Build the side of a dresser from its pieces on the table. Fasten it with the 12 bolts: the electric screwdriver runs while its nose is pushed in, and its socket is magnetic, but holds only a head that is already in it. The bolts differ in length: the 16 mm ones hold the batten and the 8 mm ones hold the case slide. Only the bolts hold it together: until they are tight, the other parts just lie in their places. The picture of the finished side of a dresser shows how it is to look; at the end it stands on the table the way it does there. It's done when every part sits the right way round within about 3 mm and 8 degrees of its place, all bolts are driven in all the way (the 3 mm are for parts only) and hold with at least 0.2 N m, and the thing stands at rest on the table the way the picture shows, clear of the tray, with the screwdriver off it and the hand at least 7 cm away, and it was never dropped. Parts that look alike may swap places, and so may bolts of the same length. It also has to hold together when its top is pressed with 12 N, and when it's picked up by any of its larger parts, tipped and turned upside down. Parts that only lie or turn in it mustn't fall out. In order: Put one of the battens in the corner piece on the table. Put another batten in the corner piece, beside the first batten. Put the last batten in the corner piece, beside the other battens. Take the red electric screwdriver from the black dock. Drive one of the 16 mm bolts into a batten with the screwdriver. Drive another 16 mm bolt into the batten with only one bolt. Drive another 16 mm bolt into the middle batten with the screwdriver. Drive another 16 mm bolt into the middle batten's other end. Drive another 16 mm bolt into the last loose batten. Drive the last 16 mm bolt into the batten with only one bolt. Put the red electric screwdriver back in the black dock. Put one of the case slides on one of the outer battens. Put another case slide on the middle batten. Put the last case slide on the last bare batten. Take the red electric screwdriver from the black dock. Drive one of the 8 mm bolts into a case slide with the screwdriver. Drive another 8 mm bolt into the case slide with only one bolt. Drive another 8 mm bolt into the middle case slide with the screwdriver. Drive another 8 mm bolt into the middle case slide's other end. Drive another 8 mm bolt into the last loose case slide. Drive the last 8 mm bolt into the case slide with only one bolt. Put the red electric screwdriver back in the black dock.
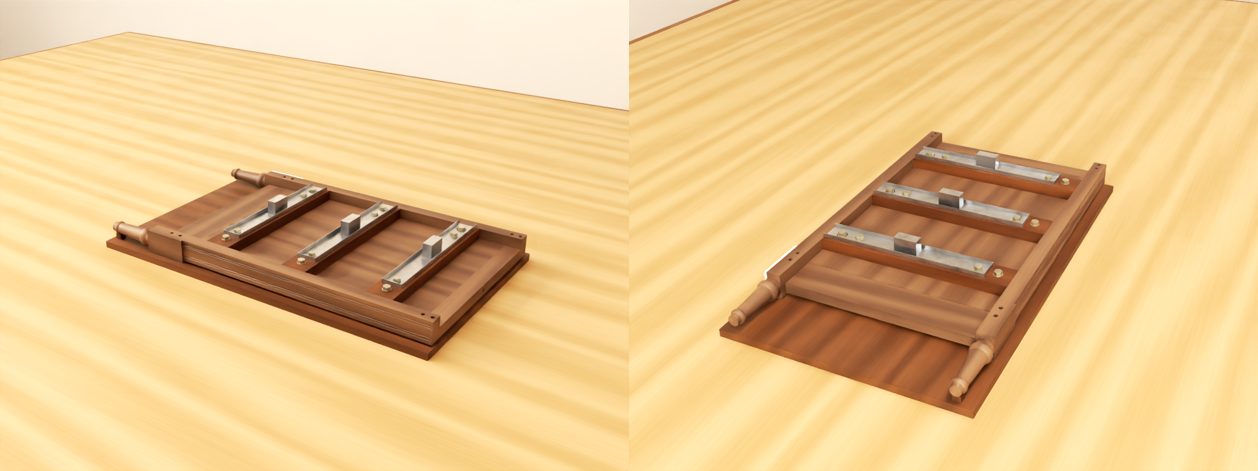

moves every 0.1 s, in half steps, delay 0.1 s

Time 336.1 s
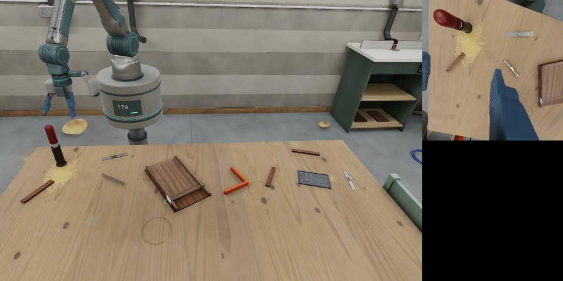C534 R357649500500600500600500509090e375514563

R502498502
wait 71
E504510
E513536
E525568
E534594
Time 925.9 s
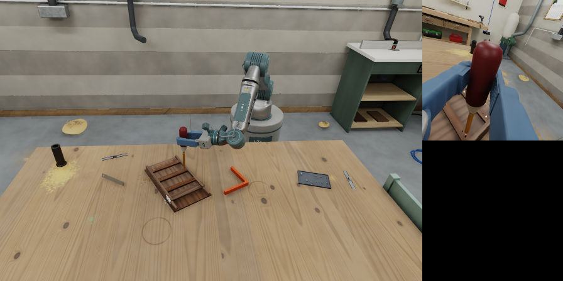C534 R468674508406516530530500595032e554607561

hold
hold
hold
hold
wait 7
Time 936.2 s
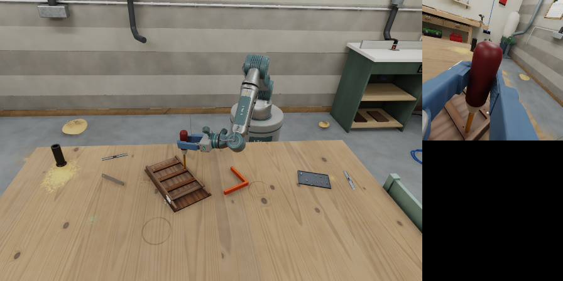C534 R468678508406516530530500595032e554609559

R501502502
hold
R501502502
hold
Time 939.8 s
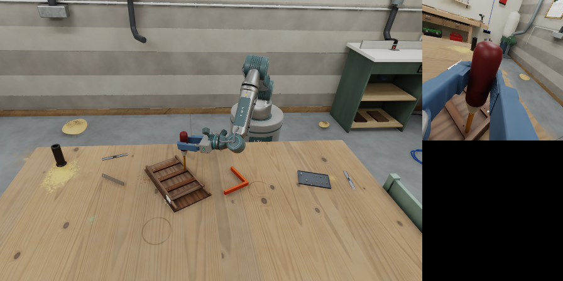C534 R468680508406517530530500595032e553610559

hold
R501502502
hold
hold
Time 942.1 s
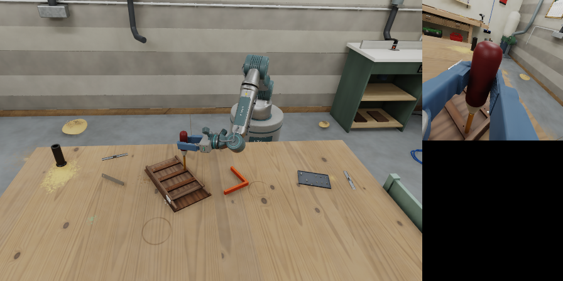C534 R468680508406518529530500595032e553609560

R485500507496500489500
R482502508494500487500
R480502508493500485500
R480502508495500485500
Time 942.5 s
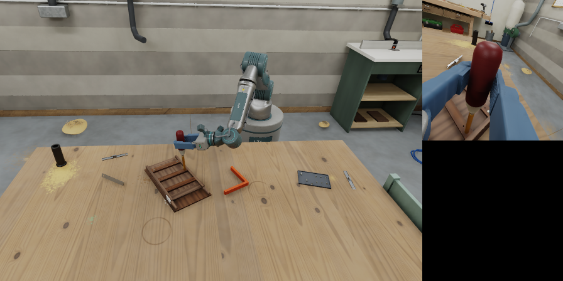C534 R464680509408527529530500595032e552607562

R480502508495500485500
R480502508493500483500
R480504508493500483500
R482502508493500483500
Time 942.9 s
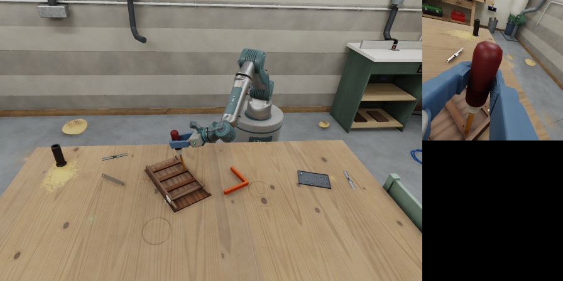C534 R459682511413541527530499595032e548604566

R485502507494500487500
R487500506492500488500
R491498505493500490500
R493494504495500491500
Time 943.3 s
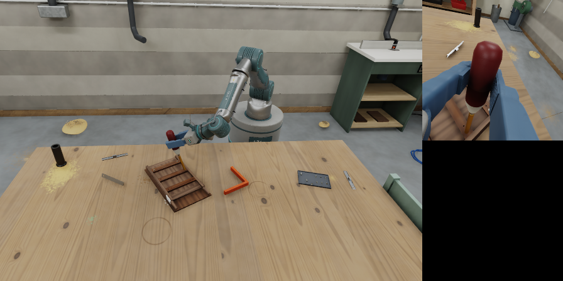C534 R456684511417549526530500595032e547603568

R495490506496500493500
R495482506496500495500
R497482505497500497500
hold
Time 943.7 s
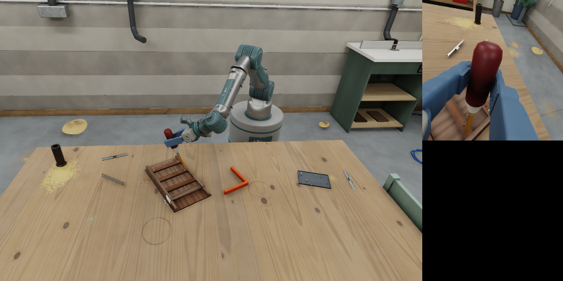C534 R454682512419553525530501596032e546601570

hold
R503496503500500500500
R503494503
hold
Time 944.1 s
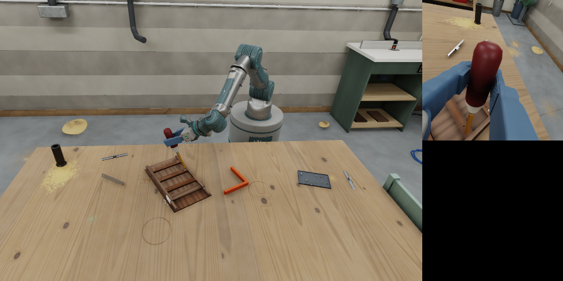C534 R454681512419553525530500596032e546601570

hold
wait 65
R501490502499500498500
R501482502498502494500
R509476503
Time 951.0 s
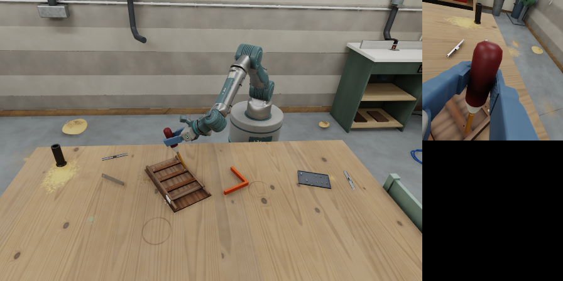C534 R454680512420555525530500595032e545601571

R525474500500498500500
R549476495501496504500
R568476489502496506500
R586478487500494508500
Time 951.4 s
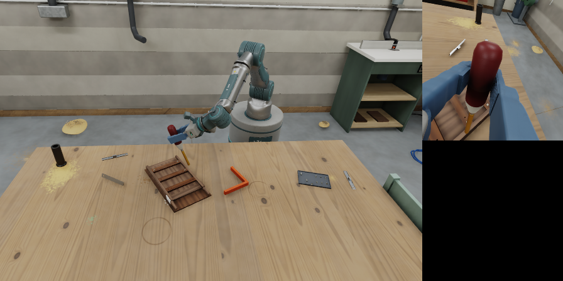C534 R463676511419553524528500596032e551597572

R600480487500494508500
R606480487502494508500
R606482487502494508500
R602486487502494508500
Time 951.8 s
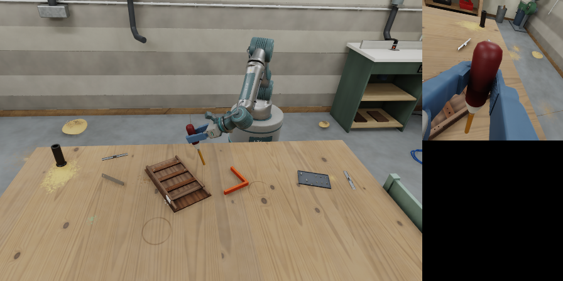C534 R481673508415548521524500597032e559593573

R602488488501494506500
R604488489501496506500
R608488490501496506500
R610488490502496508500
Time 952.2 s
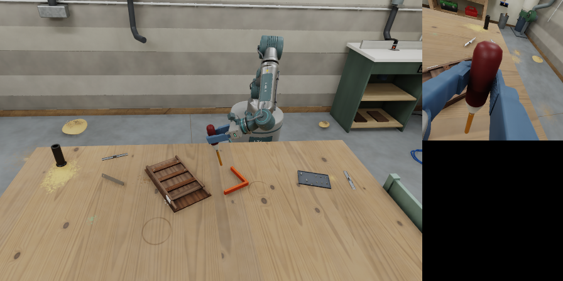C534 R506671505411543517519500598032e573591573

R608488490501494508500
R608490489501494506500
R608494488501496506500
R609496487501496506500
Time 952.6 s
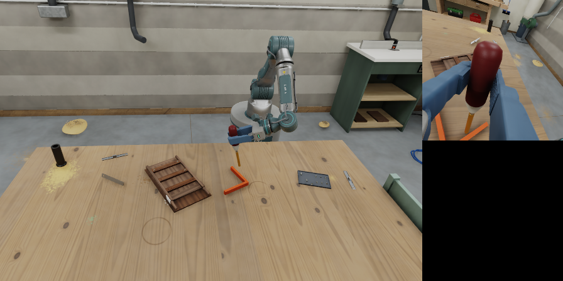C534 R525669503409539513514500599032e581590573

R609498488501496508500
R610498489501494508500
R610500490501494506500
R608500490501494506500
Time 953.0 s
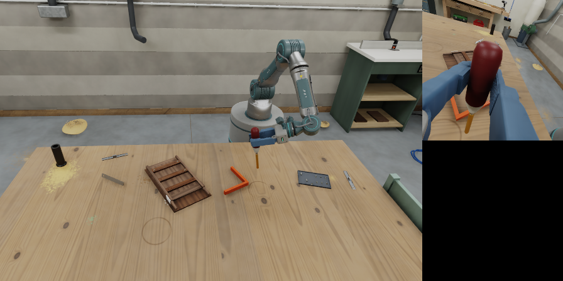C534 R548669500406534510510500599032e592593571

R607500489501496506500
R607502489501496506500
R607502487501494508500
R606502490499494508500
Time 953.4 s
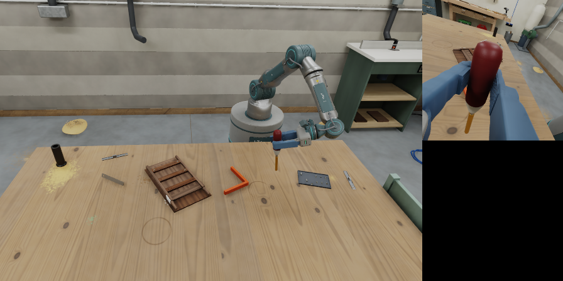C534 R571670497405529506507500600032e604598568

R604504492498494508500
R604508493500494508500
R604512490500494508500
R602516491500494508500
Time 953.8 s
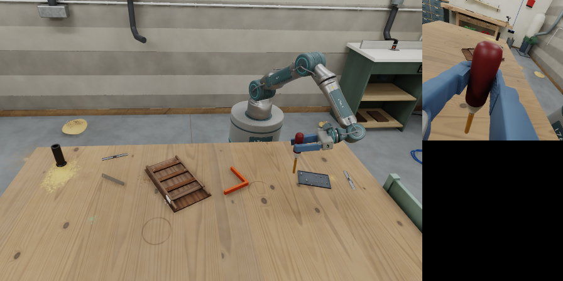C534 R596672495403522501501500600032e620609565

R598518493500492508500
R586522496500492508500
R568524497500494506500
R544526497500496504500
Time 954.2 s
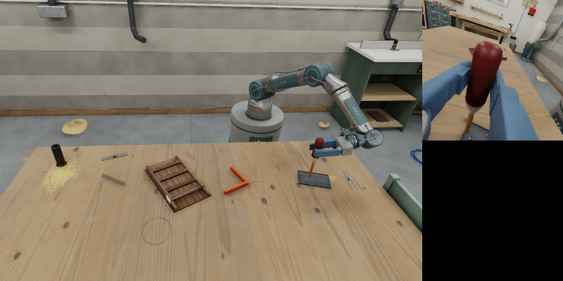C534 R615677493402517497496500600032e631620564

R524526497498498502500
R510518498
hold
hold
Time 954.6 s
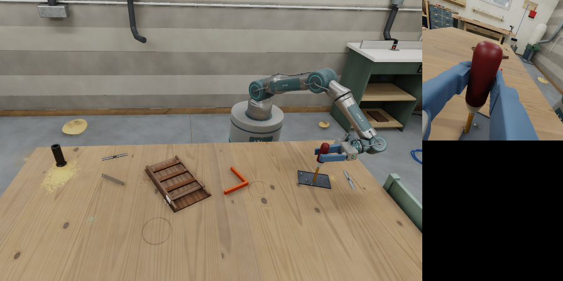C534 R619681492401516496496500600032e634625563

hold
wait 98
R498498502
R494502500500500500500
R490506498
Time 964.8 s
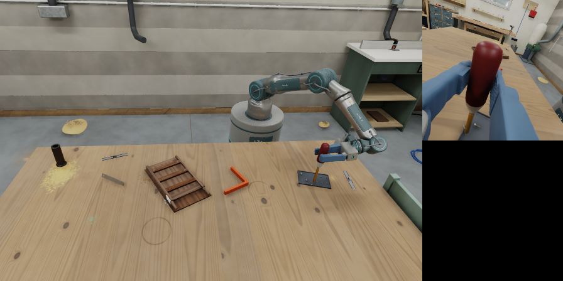C534 R618681492401516496496500600032e634625563

R490508498
R496508500
R500506502
R500504502
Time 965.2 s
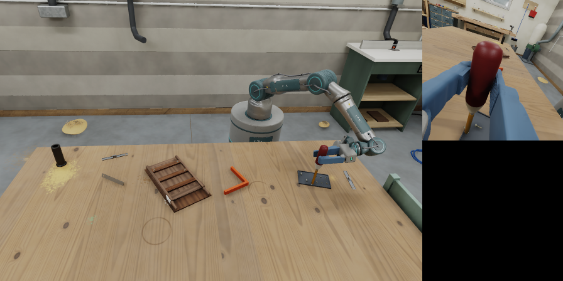C534 R618684492401516496496500600032e634626562

hold
R500502504
R505500512
R509502518500496500500
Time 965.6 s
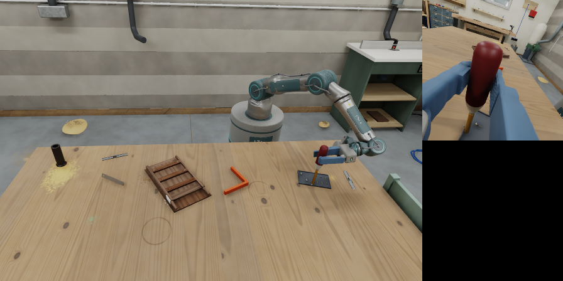C534 R618684492401516496496500600032e634626562

R507502514500484500500
R504502506502472498500
R498500500502462498500
R496500497502458498500
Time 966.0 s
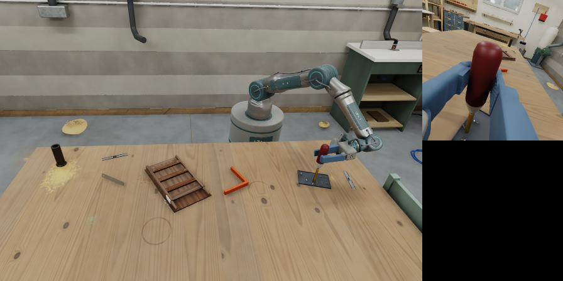C534 R619684494404515478478501597032e635618568

R497500495502458498500
R498500493503464499500
R499500487503476499500
R497500483503488499500
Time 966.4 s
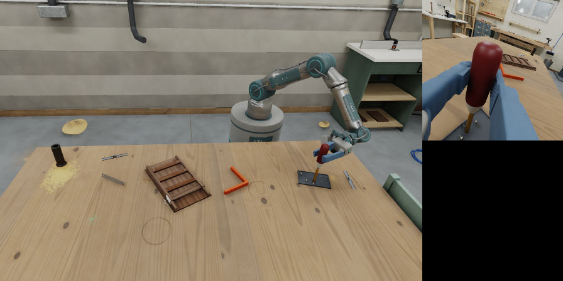C534 R619684493412515456455501589032e633610574

hold
hold
R499498502
R498496504
R498494504
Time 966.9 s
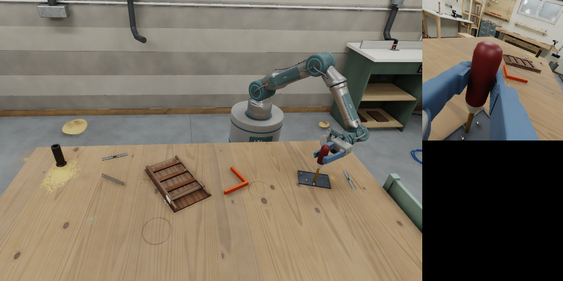C534 R619684491413516453452499588032e632608574

R498492504
R499488502
R496484503499502497500
R484486505500508488500
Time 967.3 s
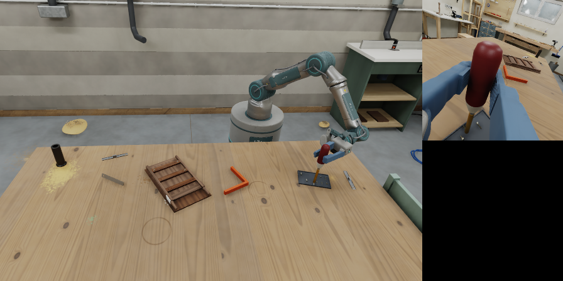C534 R619684491413516453452499588032e632608575

R471494507500514479500
R458500512499522470500
R452508518497530463500
R451514526496536457500
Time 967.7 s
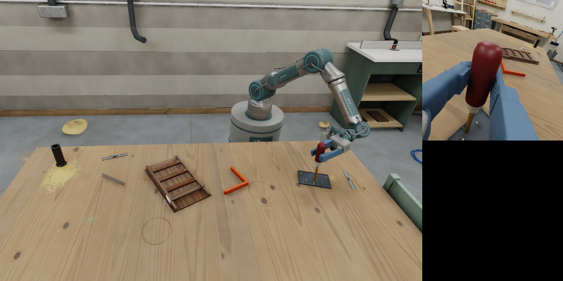C534 R613683493412530464464506593032e625603575

R454520531495538456500
R460524538494540457500
R467526543493542458500
R476528548491544459500
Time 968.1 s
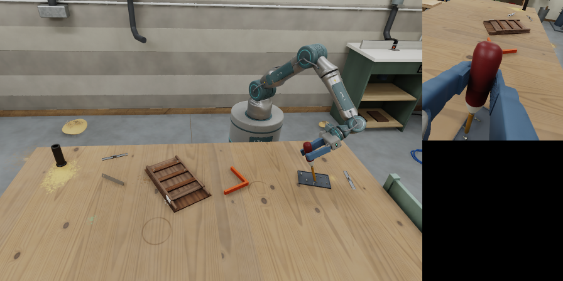C534 R605688498417553484491516598032e618599575

R484528552490546462500
R492530555491546465500
R501530555490546465500
R507530554490548467500
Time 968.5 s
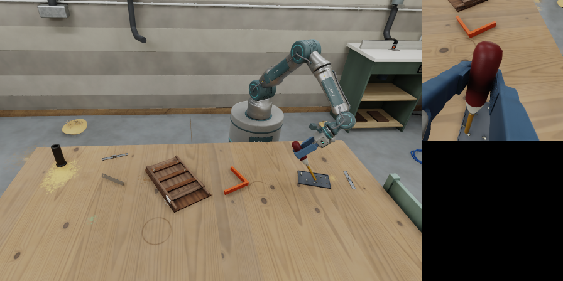C534 R602695510435576507532519593032e609593577

R513530552491550467500
R524530550491550469500
R531526547490550471500
R540522543490552473500
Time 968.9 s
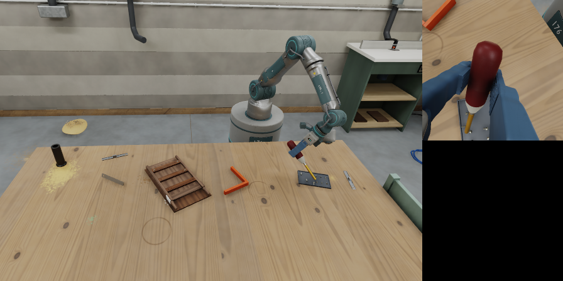C534 R606702520459589521567514573032e603589579

R546518537491552474500
R551516533491552475500
R555516530491554476500
R560514525493554475500
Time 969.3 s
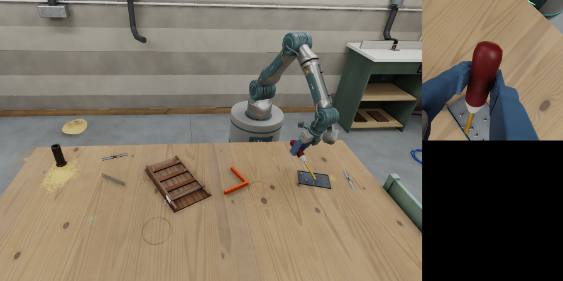C534 R615707527481595526588505546032e601587581

R561512519494554478500
R564510509494554478500
R564508505495554479500
R560504500496550482500
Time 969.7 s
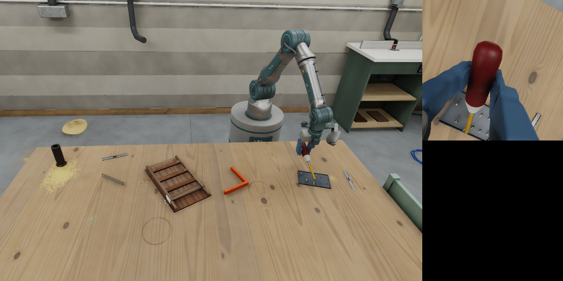C534 R629710530510597523599489503032e599585584

R554502495496544484500
R542500493497534486500
R528500494498524490500
hold
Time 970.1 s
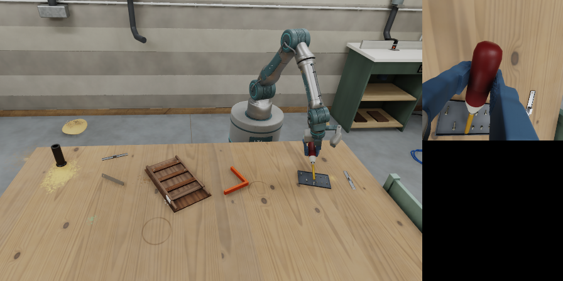C534 R640711529526595516594479475032e599585584

R503498501
R499496503498500501500
hold
hold
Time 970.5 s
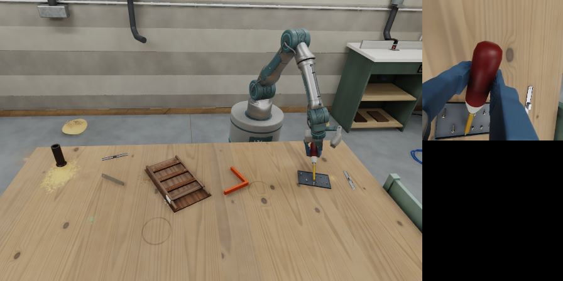C534 R641712529527595515593477472032e599585584

hold
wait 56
R500496500501502502500
R504500498502504504500
R507504496500506504500
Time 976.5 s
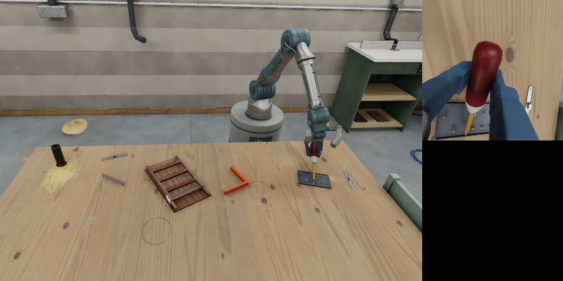C534 R641712529527595515593478471032e599585584

R509506495500506504500
R507502496
R503498498
hold
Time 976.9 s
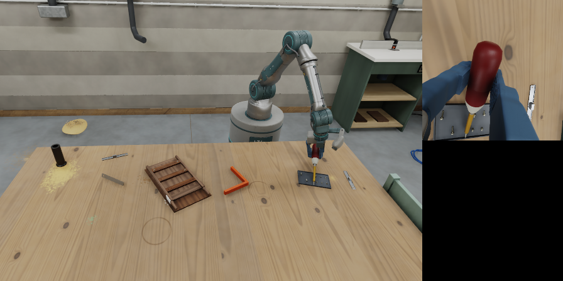C534 R643714528525596515593481468032e601586583

R498496501500502500500
hold
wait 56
R498496501498500501500
R498498501498498501500
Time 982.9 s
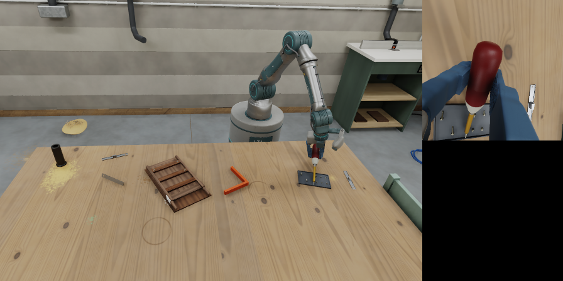C534 R643714527525596515592481467032e601586583

R498498501499498503500
R497498499
R496496497
R496496497
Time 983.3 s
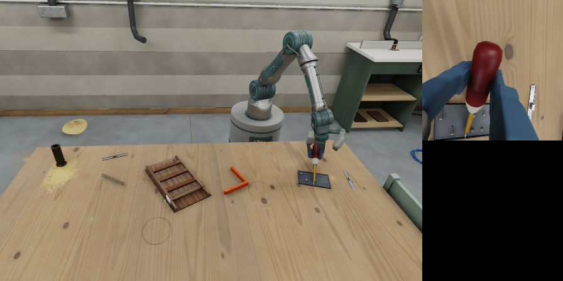C534 R643714527524596514593482468032e602587582

R496496497
R496496497
R496496497499498503500
R496496500501496511500
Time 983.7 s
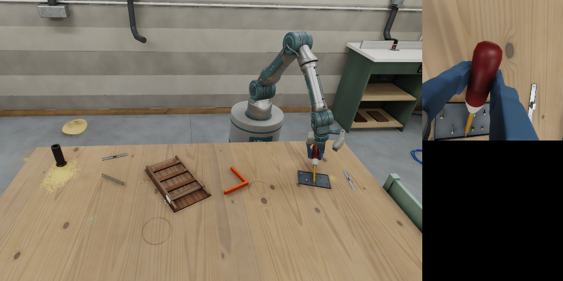C534 R642714526524596515593482468032e602587582

R495498503503492519500
R496500504506492521500
R497500503505494515500
R499496503499502496500
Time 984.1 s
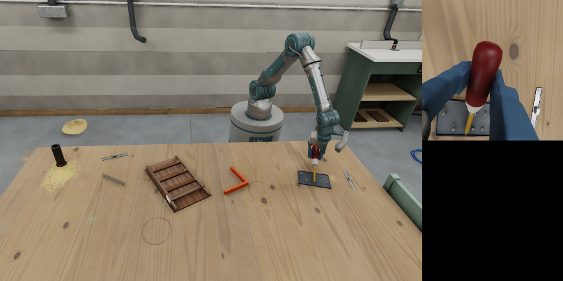C534 R642715526513598518596493471032e605589581

R502492499494508477500
R501488497493512469500
R503488497492512468500
R504490498494512472500
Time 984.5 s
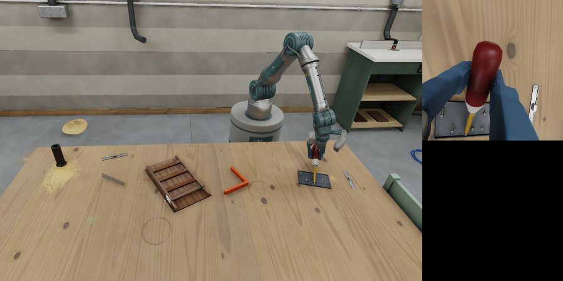C534 R642714526524596514593482468032e602587582

R500492500495508482500
R497496502501500504500
R495500504506492524500
R496504505508488531500
